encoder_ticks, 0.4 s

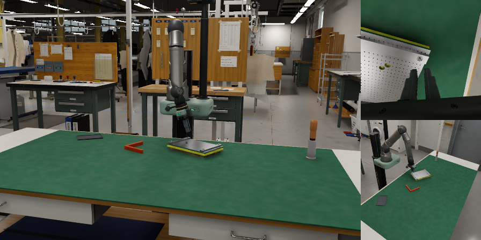R joints -10 36 4 133 66 16 -137, 390 148 88, 0 29 -96, -100 8 2, 11. Torso joints 574. Base. Camera 2299 554 532, -95 -23 -20, -23 97 1
1932,2463,2088,3562,2801,2229,486,11,574,0,0,2048

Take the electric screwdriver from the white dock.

1930,2463,2088,3561,2800,2228,488,11,574,0,85,2048
